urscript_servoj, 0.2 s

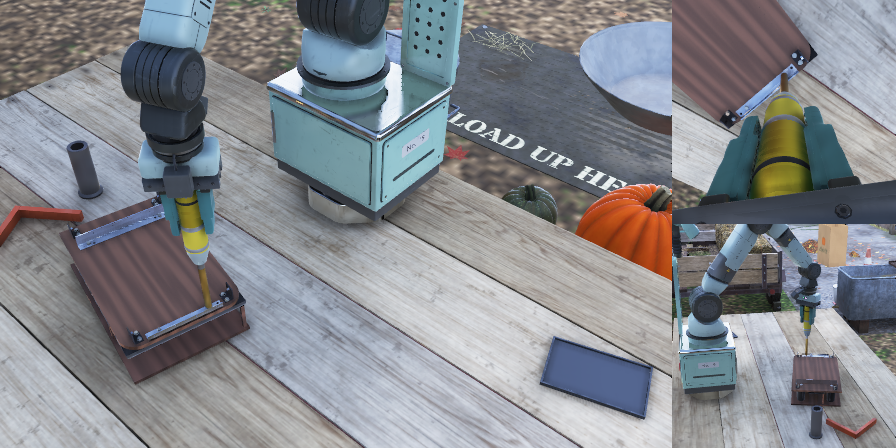R joints -5 28 10 112 -7 41 -25, 428 74 245, -1 0 -100, -71 70 0, 33. Camera 835 708 871, -56 -51 -66, -67 75 -1
servoj([-0.0951, 0.4822, 0.1824, 1.9494, -0.1306, 0.7237, -0.4337])
rq_move(165)

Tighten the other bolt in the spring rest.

servoj([-0.0958, 0.4767, 0.1812, 1.9470, -0.1270, 0.7313, -0.4280])
rq_move(251)
